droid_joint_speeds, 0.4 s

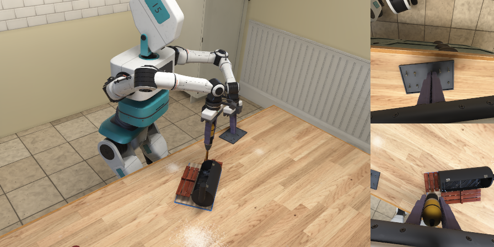R joints 127 24 -125 91 -55 74 52, 481 -133 189, 0 0 -100, 0 -100 0, 36. L joints 79 52 -91 107 -107 76 -130, 477 231 17, 17 -2 -99, 13 99 0, 2. Torso joints 288. Base. Camera 935 -1310 1094, -37 75 -55, 88 48 6

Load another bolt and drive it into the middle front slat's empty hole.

[0.02, 0.00, 0.01, -0.01, 0.01, 0.02, 0.00, 0.80, 0.00, 0.00, 0.00, 0.00, 0.00, 0.00, 0.00, 1.00, 0.000, 0.000, 0.000, 0.000]
